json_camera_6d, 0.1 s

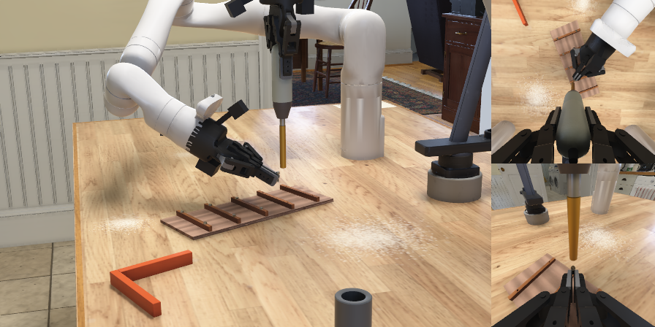R 35 19 1345, 85 51 -13, -29 26 -92, 2. L 63 -173 1281, 3 96 27, -26 -25 93, 36. Camera 450, -3 -96 -27
{"right": {"position": [0.035, 0.019, 1.345], "rotation": [0.435, -0.819, -0.373, -0.293, 0.263, -0.919], "gripper": 0.002}, "left": {"position": [0.063, -0.173, 1.281], "rotation": [-0.965, 0.095, -0.246, -0.263, -0.254, 0.931], "gripper": 0.036}}

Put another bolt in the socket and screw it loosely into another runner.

{"right": {"position": [0.035, 0.019, 1.345], "rotation": [0.435, -0.819, -0.373, -0.293, 0.263, -0.919], "gripper": 0.001}, "left": {"position": [0.061, -0.173, 1.282], "rotation": [-0.965, 0.095, -0.246, -0.263, -0.254, 0.931], "gripper": 0.026}}
